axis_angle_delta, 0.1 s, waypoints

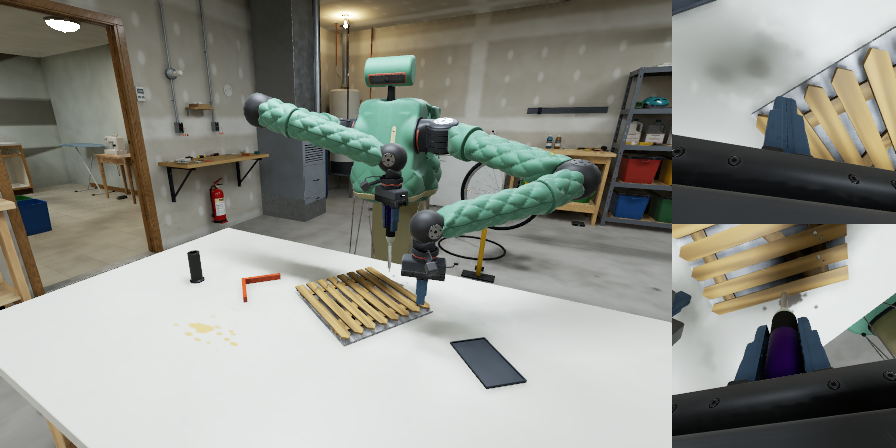R 606 219 221, -1 2 -100, -56 -83 -1, 29. L 737 362 69, 0 0 -100, 21 -98 0, 0. Base. Camera 1536 540 539, -83 -46 -31, -48 88 0

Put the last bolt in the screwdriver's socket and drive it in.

right position: -1.1 -5.6 -0.5; rotation: -0.15 0.91 0.38 0.8; gripper: 1.9
left position: 0.1 0.0 0.1; rotation: -0.11 0.65 -0.75 0.1; gripper: 0.4
base: 0.0 -0.1 0.0
